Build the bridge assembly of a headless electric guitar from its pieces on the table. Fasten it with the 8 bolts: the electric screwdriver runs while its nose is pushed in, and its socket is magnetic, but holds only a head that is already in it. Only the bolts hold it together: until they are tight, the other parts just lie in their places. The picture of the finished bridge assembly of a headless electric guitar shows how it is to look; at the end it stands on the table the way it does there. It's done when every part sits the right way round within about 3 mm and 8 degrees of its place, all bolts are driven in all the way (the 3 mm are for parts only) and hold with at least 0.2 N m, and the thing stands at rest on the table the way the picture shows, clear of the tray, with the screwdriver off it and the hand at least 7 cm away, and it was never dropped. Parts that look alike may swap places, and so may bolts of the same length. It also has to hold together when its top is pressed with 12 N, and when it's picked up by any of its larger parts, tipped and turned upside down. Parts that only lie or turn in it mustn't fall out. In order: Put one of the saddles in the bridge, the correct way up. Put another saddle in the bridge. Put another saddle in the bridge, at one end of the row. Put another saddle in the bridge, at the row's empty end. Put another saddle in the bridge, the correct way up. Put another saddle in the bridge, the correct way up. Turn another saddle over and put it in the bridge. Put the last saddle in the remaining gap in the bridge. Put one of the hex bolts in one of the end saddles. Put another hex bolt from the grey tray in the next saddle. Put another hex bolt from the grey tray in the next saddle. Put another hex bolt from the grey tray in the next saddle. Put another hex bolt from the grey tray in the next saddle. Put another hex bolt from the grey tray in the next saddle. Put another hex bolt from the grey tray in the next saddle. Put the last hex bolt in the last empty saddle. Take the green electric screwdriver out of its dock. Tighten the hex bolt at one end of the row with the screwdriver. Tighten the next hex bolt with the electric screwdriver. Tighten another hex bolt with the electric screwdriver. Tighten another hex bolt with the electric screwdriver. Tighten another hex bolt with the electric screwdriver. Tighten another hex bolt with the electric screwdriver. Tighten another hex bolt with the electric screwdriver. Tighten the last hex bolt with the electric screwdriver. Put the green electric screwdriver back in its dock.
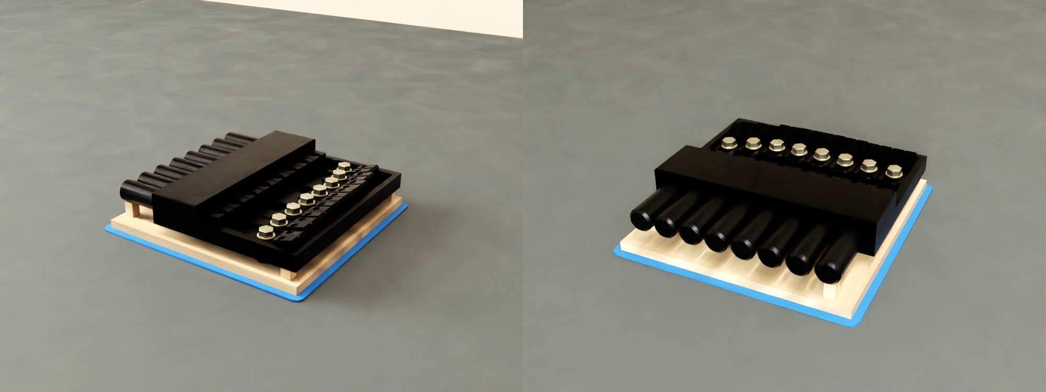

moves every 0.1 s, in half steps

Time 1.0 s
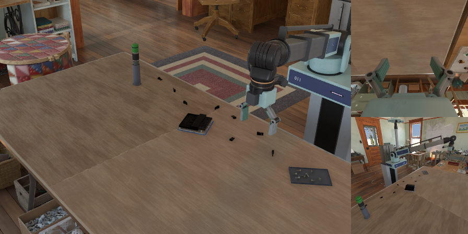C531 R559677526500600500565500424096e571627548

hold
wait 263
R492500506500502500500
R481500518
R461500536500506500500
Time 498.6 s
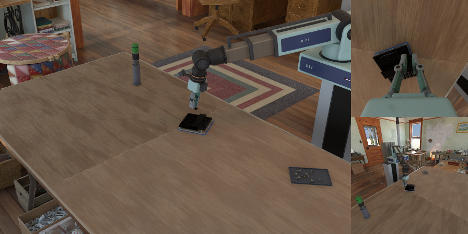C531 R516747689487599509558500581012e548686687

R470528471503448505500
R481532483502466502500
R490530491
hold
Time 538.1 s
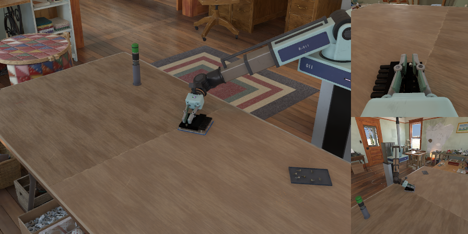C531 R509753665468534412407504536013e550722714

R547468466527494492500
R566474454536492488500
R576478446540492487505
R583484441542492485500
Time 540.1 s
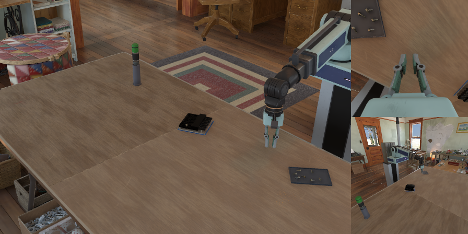C531 R592746605499599490401500511015e607684632

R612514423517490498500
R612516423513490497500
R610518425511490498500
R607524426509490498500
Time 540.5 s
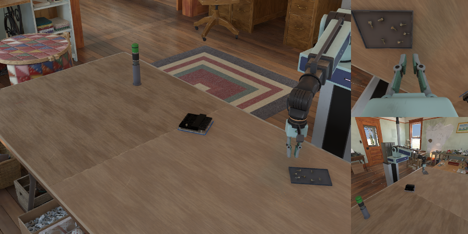C531 R611749592500600498400500506015e622686616

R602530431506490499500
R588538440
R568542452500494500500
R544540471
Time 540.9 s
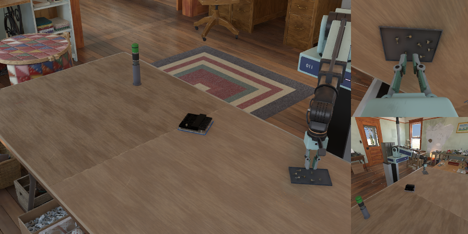C531 R625755582499600501400499501015e634691605

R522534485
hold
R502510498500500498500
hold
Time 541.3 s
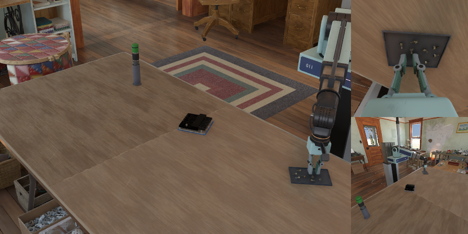C531 R627759581500600500400500501015e636694604

hold
hold
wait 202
R500490500
R500476500
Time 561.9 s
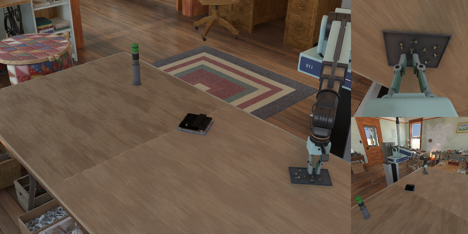C531 R627758581500600501400500501015e636694603

R498462491500504500500
R494454480500508500503
R491474475500510500500
R493512478500510500500
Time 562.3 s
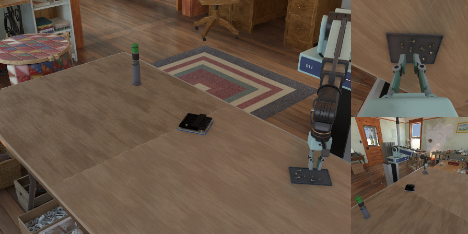C531 R626752579500600501400500504018e635689601

R495536487500506500496
R497540493
R498526498
hold
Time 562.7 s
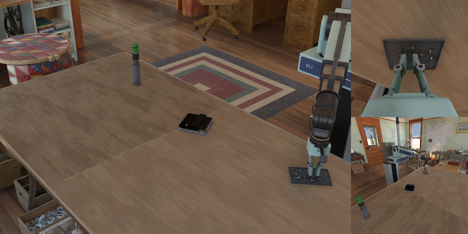C531 R626758577500600501400500507014e634694599

hold
R500502502
hold
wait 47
R500506500498502502500
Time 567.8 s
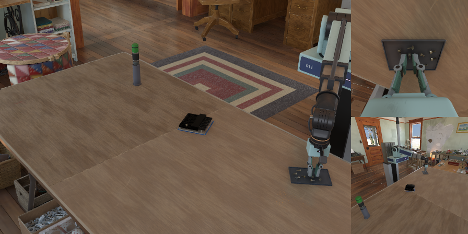C531 R626758577500600501400500507014e634694600

R500510500
R500514500
R500514500
R500512498
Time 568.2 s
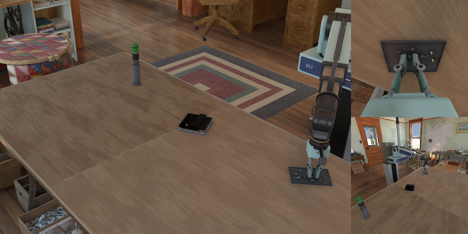C531 R626760577499600500400499508014e635696600

hold
hold
R500500500500500500494
hold
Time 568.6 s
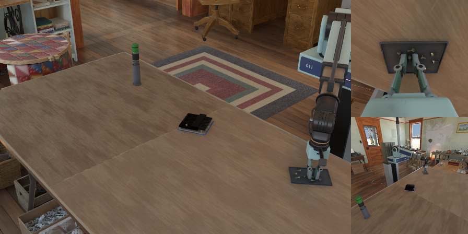C531 R626761577499600500400499508014e635697600

hold
hold
hold
R500500500500500500497
hold
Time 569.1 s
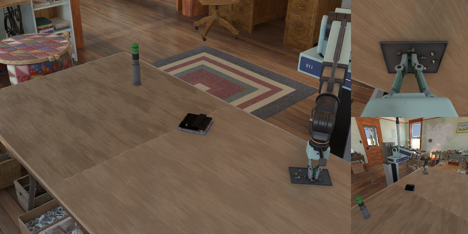C531 R626761577499600500400499508008e635697600

hold
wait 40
R498490500
R498476502
R484460515500494500500
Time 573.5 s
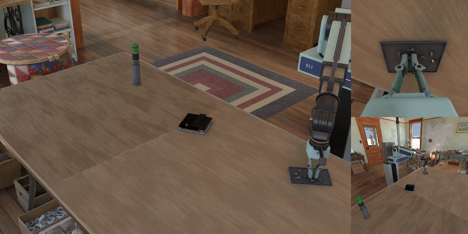C531 R626760577499600500400499508008e634695600

R461450534500484500500
R436452557500474500500
R417460575500466500500
R407472585500462500500
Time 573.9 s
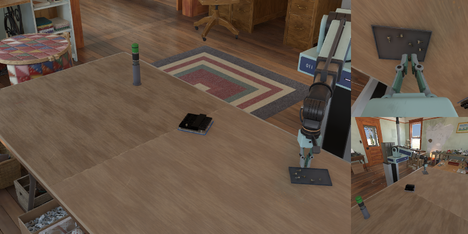C531 R618752583500600499400500498008e627689607

R401482590500460500500
R399490590500458502500
R399496592500458502500
R399502592500458502500
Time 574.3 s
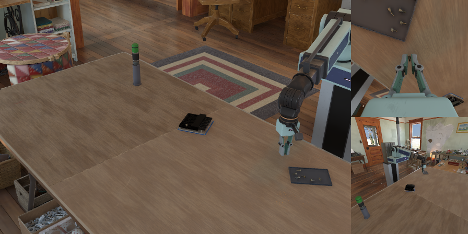C531 R600749600500600499404500471008e614686621

R399508592502458502500
R399514590502458502500
R400522588502458500500
R408530580502462500500
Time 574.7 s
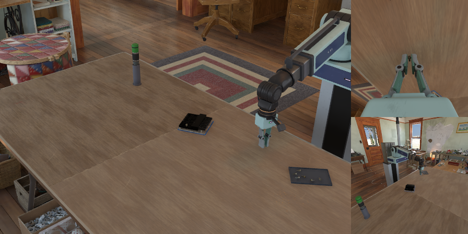C531 R583751616500600499414499449008e600688634

R420538570502468500500
R441540550502476502500
R462540530
R482536514500492502500
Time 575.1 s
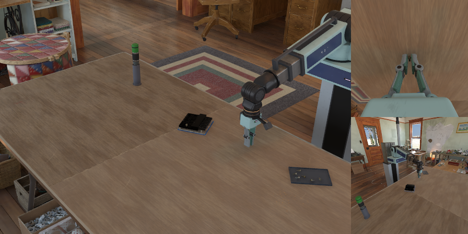C531 R571758626500600499423499436008e590693641

R494530507
R498518502
R500510500500500500508
R500504500
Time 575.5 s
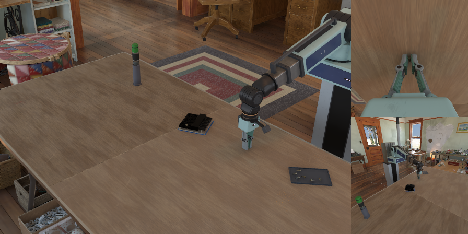C531 R570761626500600499424499435008e590697641

hold
hold
hold
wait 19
R503500497
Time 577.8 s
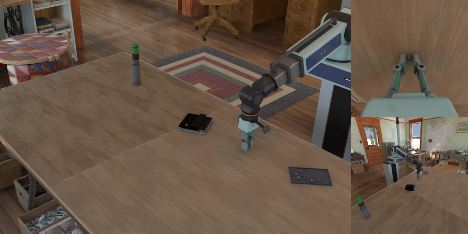C531 R570762627500600499424499435016e590697641

R509498490502498500500
R511500486
R511502486502498500500
R508502492502498500500
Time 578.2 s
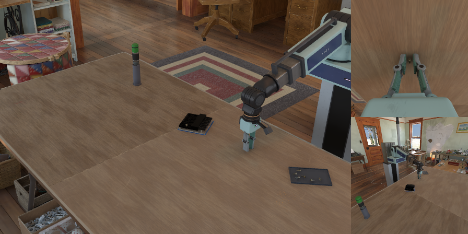C531 R572762625500600500425500434016e591697640

R505502495
hold
hold
R500500500500500500491
hold
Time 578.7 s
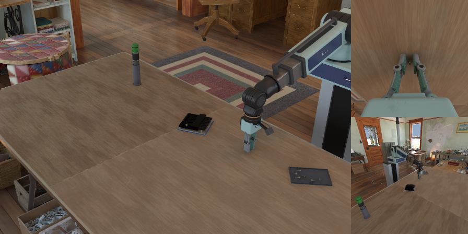C531 R573762624500600500425500434016e591697639

hold
hold
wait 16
R500496500
R500482500
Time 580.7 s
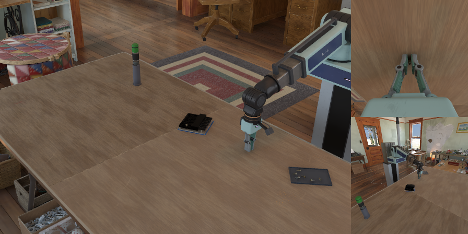C531 R573762624499600500425500434008e591697639

R495466503496502499500
R476446515486510497500
R454436531473518494500
R427438549457530492500
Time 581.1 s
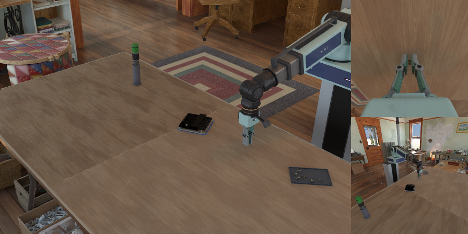C531 R569754626501600494422497437008e588691644

R410448562445536491500
R400460571439542490500
R394470576436544492500
R392478578434544491500
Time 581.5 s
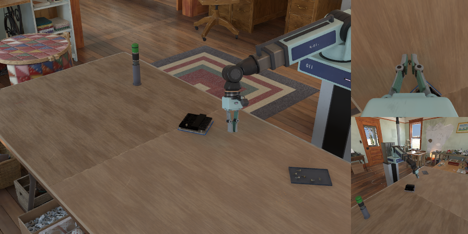C531 R553746638502592460410484460008e575688668

R390486579432546491500
R387492581433546489500
R387496581433546489500
R387502581433546489500
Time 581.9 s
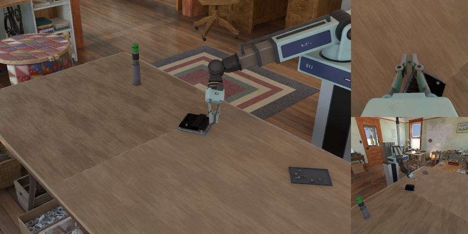C531 R535745651492570429402481493008e563698694

R390508579432548491500
R396516577435546489500
R404522570441542491500
R424528556452534493500
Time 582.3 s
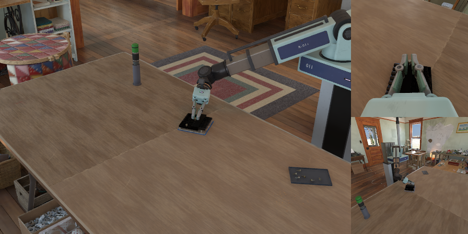C531 R517747664474539412404491525008e554714713

R446532541466524496500
R470532522480514497500
R488528509
R496518501
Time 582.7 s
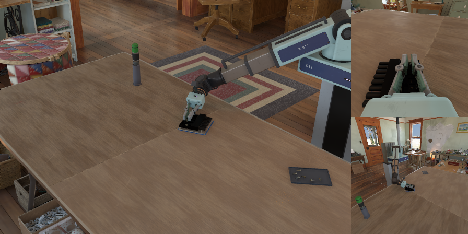C531 R510752669465526410407498536008e552726718

hold
R500504500
hold
hold
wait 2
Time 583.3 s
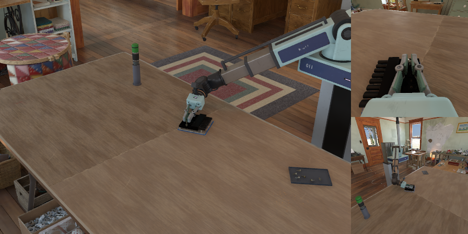C531 R510753669464526410407498536008e552727718

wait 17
R500502500502500498500
R500504500
R500506500
hold
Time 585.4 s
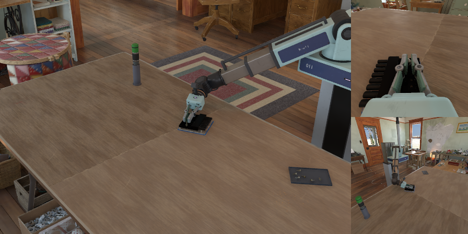C531 R510754669465527411407498536008e552727718

R500504500
hold
R500502500
R500502500
R500504500
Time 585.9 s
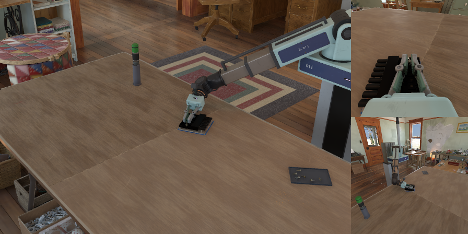C531 R510755669465527411407498536008e552727718

hold
hold
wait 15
R500500500500500500505
hold
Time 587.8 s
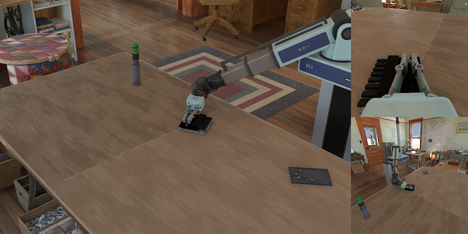C531 R510755669465527411407498536008e552728718

hold
hold
hold
hold
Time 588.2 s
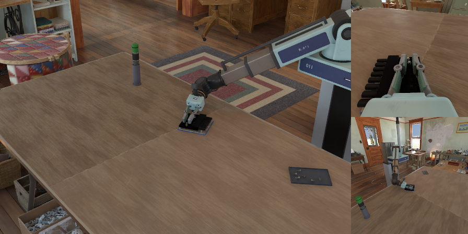C531 R510755669465527411407498536014e552728718

hold
hold
hold
hold
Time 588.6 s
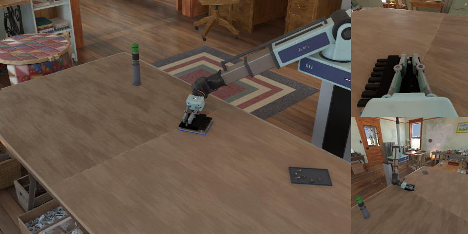C531 R510755669465527411407498536014e552728718

hold
hold
hold
hold
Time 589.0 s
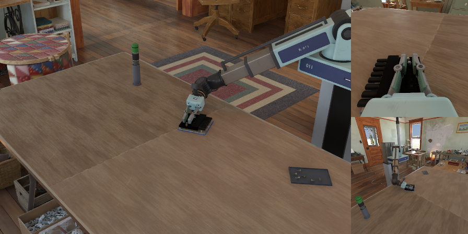C531 R510755669465527411407498536014e552728718

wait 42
R500498500
R500488498
R505472495502498500500
R528464478510492502500
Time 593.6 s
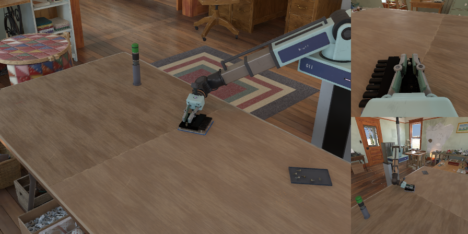C531 R510753669465527411407498536014e552726718

R553464455519486504500
R579470434527478506500
R594476423533474508504
R603484417535472510500
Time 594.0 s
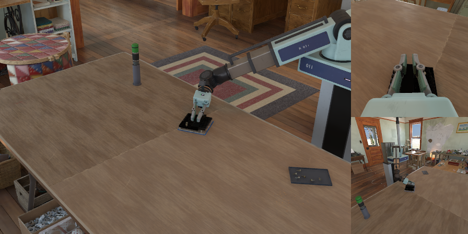C531 R521748660473539412404491525014e559715709

R606488413537470510500
R606490411537470510496
R604492411537470508500
R604492411537470508500
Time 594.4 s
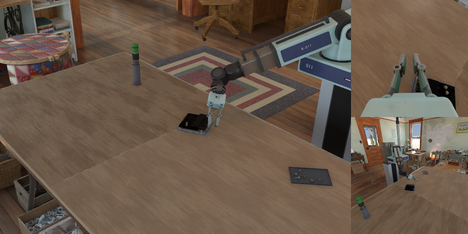C531 R539746645485556419402482505014e570704693

R604494411537470508500
R604494411537472508500
R604496411537472510500
R604498411537470510500
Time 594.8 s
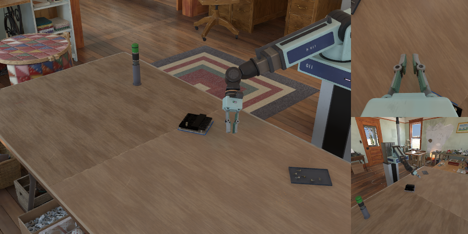C531 R557745629495573431404478484015e582695675

R604500411535470510500
R606502411535470508500
R606504411535472508500
R606506411535472508500
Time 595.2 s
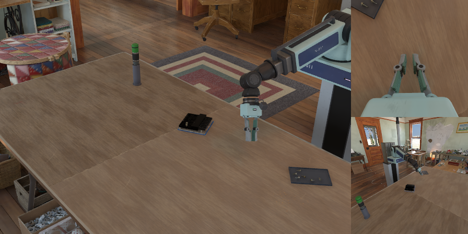C531 R574745614501585448410478463015e594689656

R606508411535472508500
R604510411535470508500
R602510411535470508500
R602514413535470508500
